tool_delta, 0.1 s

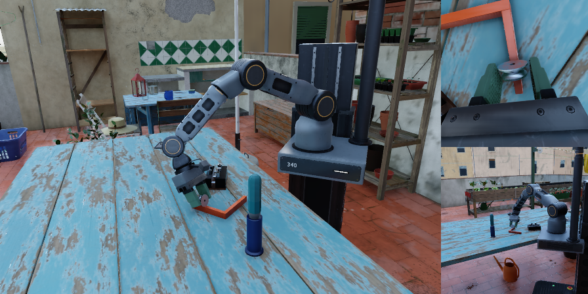R -77 478 887, 43 86 -28, -56 1 -83, 43. Base. Camera 1277, -1 32 95, 100 3 0

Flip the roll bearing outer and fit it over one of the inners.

R505500500500480500500 B500500500
